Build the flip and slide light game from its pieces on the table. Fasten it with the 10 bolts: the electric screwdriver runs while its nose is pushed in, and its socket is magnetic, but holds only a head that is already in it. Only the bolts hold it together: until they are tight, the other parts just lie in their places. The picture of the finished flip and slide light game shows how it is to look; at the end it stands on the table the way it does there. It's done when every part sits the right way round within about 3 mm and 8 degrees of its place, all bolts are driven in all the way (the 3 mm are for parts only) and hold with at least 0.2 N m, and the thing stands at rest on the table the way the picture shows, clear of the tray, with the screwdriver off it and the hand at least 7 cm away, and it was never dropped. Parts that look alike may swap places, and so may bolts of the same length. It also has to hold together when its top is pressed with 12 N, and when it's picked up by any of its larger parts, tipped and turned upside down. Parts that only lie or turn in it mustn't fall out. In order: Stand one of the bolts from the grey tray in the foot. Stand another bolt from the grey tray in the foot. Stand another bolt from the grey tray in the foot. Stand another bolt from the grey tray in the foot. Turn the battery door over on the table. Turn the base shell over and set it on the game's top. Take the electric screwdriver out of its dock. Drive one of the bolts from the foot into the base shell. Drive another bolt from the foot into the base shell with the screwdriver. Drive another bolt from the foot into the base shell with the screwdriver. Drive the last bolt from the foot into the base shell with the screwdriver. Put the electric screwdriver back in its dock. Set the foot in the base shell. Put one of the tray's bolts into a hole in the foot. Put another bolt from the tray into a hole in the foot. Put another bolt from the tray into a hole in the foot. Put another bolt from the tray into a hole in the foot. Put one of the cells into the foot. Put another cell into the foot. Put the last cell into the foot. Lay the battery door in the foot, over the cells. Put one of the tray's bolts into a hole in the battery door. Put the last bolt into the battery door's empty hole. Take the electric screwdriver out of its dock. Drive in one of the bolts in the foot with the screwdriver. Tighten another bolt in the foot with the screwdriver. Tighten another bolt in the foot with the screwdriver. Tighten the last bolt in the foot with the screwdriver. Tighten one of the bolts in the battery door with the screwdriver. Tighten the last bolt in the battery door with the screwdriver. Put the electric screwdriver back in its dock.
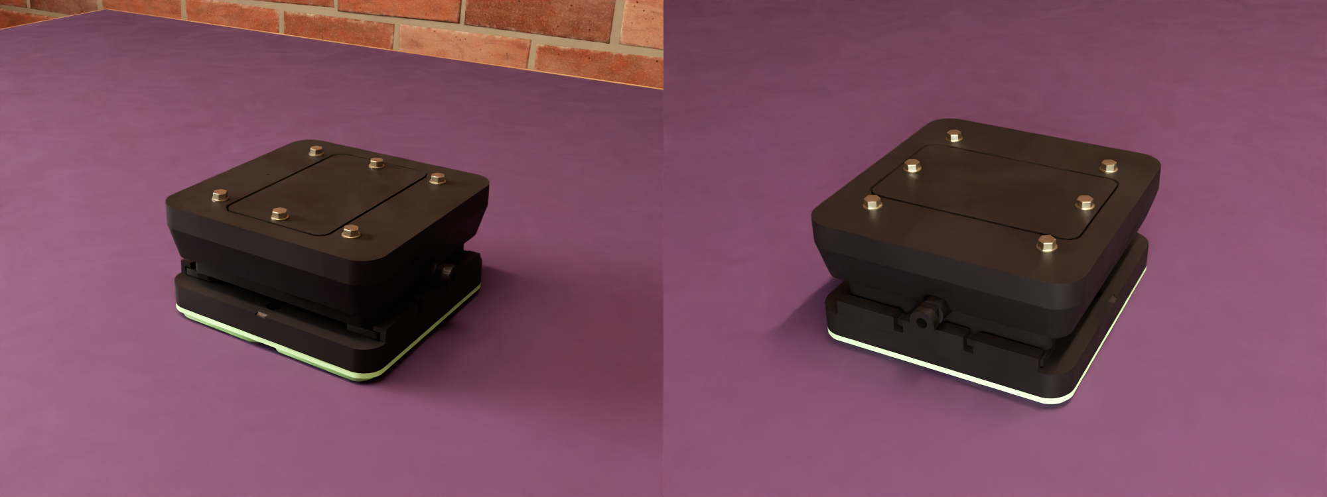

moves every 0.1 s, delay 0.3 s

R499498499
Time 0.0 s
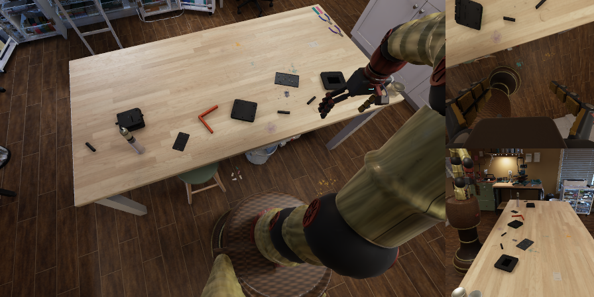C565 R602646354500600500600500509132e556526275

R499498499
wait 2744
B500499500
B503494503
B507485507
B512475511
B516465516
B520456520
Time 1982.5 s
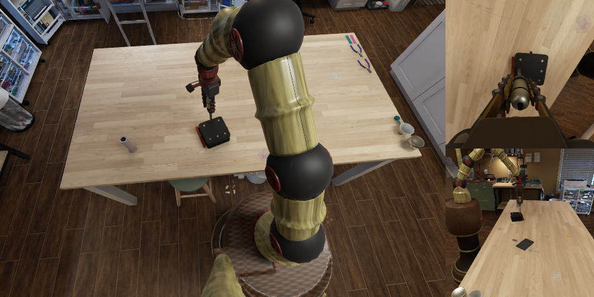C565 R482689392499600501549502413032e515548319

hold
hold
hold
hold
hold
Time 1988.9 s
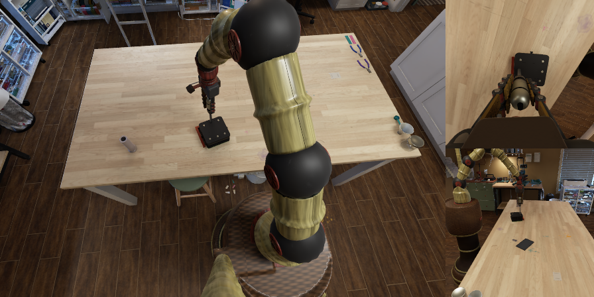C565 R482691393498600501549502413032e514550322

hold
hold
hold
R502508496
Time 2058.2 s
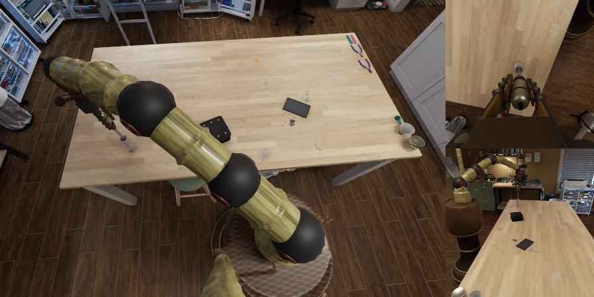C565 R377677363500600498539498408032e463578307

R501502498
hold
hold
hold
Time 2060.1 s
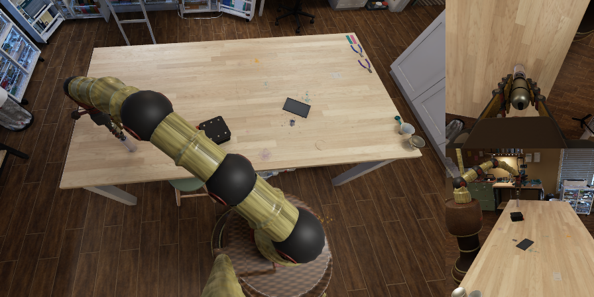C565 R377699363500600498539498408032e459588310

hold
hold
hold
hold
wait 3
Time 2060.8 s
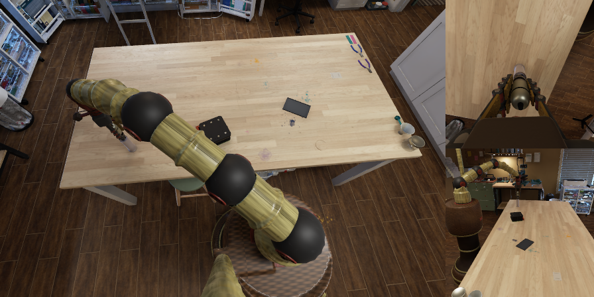C565 R377700363500600498539498408032e459589310

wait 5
R502498498
R502500498
R502502498
R502502499
R502501499
R501500499
R501500498
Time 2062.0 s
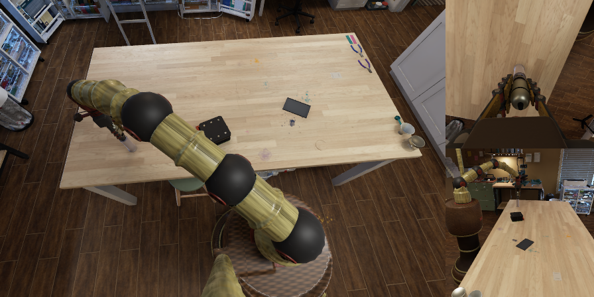C565 R377701363500600498539498408032e459589310

R501500499
R502500499
R502500499
R502500499
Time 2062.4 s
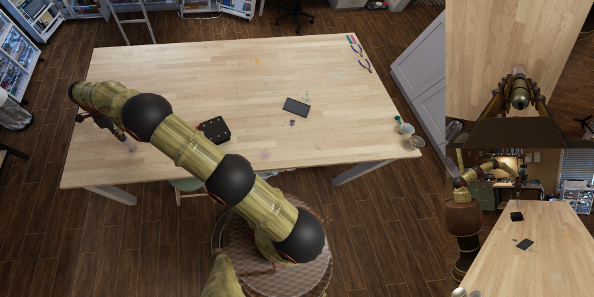C565 R377703363500600498539498408032e459590310

R502500499
R502501499
R503501499
R502496499
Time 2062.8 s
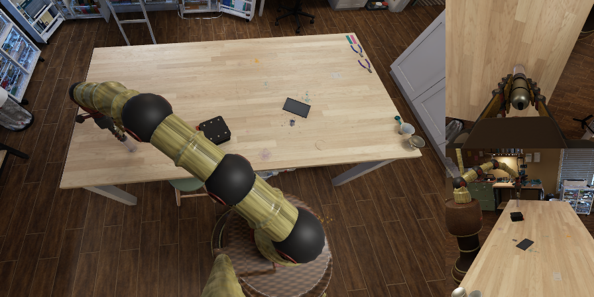C565 R377704363500600498539498408032e459590310

hold
hold
hold
hold
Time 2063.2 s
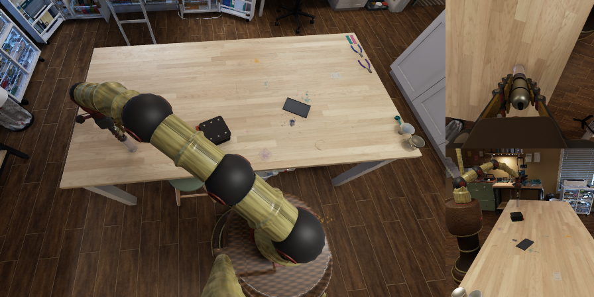C565 R377704363500600498539498408032e459590310

hold
hold
hold
hold
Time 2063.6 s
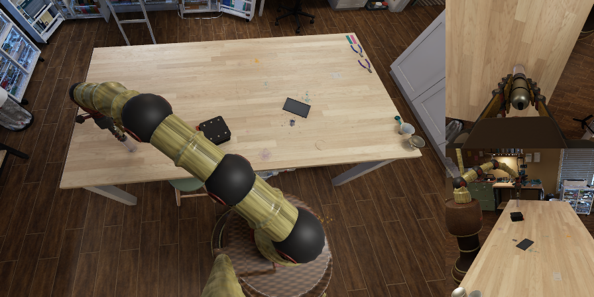C565 R377704363500600498539498408032e459590310

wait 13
R503498500500500500530
hold
hold
hold
hold
hold
hold
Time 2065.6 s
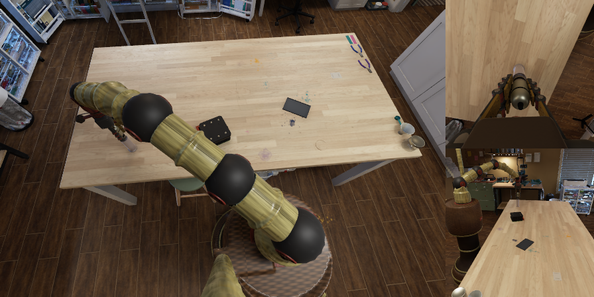C565 R377704363500600497539498408034e459590311

R501498498501500500500
hold
hold
hold
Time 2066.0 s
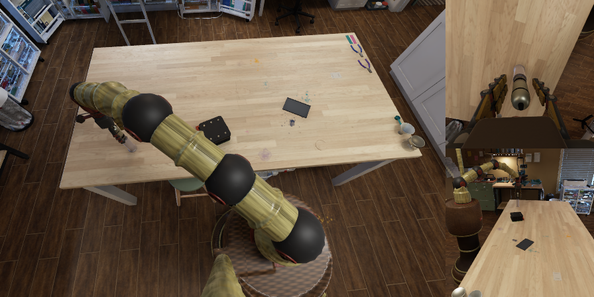C565 R377704363500600498539498408062e458590310

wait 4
R502497499
R502492499
R501485498
R501474498
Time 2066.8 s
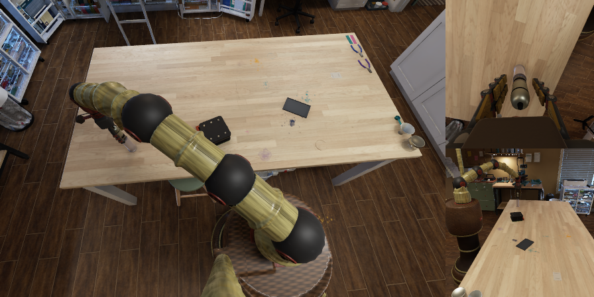C565 R377704363500600498539498408062e458590310

R501464499
R502454500
R503451499
R503453499
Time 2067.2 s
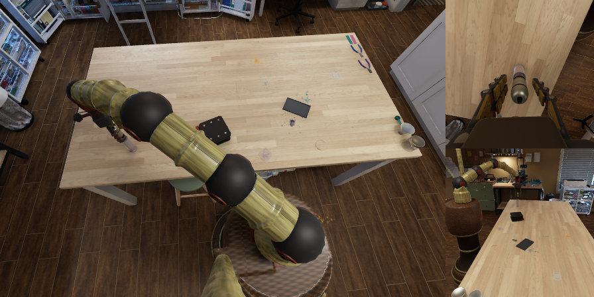C565 R377699363500600498539498408062e459587309

R502460500
R501471500
R501482499
R502492498
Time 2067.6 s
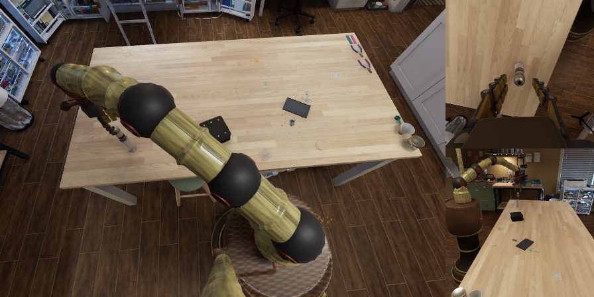C565 R377679363499600499539499408062e463577307

hold
hold
hold
hold
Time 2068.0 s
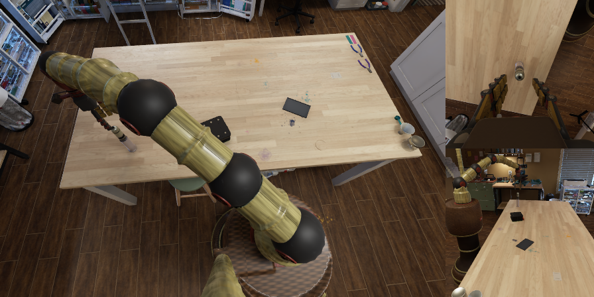C565 R377673363500600498539498408062e464576307

hold
hold
hold
hold
hold
hold
R502497499
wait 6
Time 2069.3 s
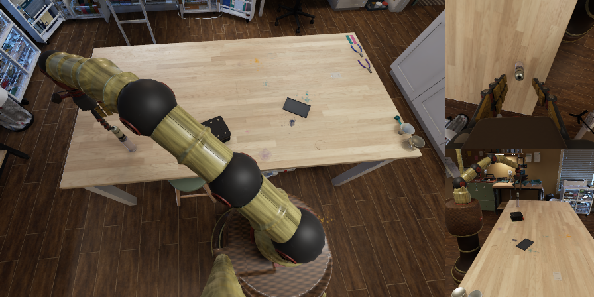C565 R377673363500600498539498408062e464576307

hold
hold
hold
hold
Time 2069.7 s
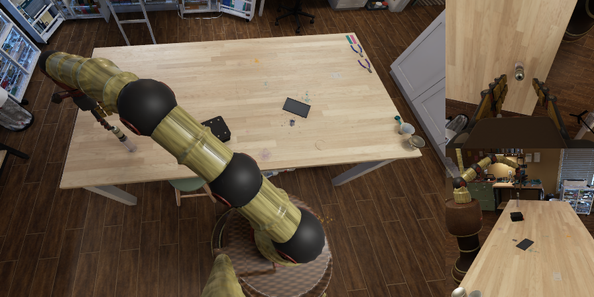C565 R377673363500600498539498408062e464576307

hold
hold
hold
hold
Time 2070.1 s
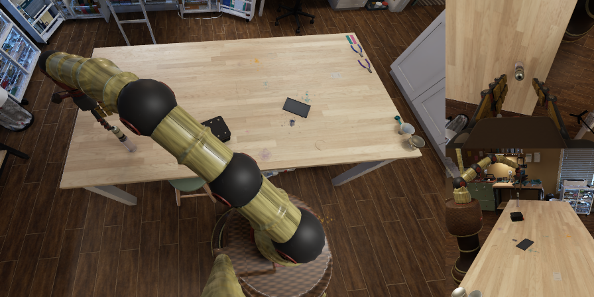C565 R377673363500600498539498408062e464576307

done
